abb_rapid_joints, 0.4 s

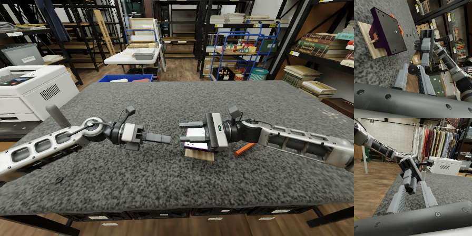R joints 60 57 -81 111 -9 36 -126, 386 -30 182, 0 100 0, 94 0 34, 34. L joints 48 53 -63 114 -49 40 -13, 378 25 157, -2 -97 -24, -56 -18 80, 23. Torso joints 332. Base. Camera 125 -2 456, 77 -2 -64, -3 -100 0
T_ROB_R: MoveAbsJ [59.9,56.5,-81.2,111.1,-8.6,36.1,-125.7], vmax, fine, tool0;
T_ROB_R: g_MoveTo 34.3;
T_ROB_L: MoveAbsJ [48.0,53.2,-62.7,113.9,-49.4,39.7,-13.5], vmax, fine, tool0;
T_ROB_L: g_MoveTo 22.6;
Set_torso [332.3];
Set_base [0.0,0.0,0.0];

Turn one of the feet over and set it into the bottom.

T_ROB_R: MoveAbsJ [59.8,56.4,-81.2,111.1,-8.7,35.9,-125.7], vmax, fine, tool0;
T_ROB_L: MoveAbsJ [40.8,48.4,-57.2,110.7,-36.3,38.3,-13.8], vmax, fine, tool0;
T_ROB_L: g_MoveTo 0.3;
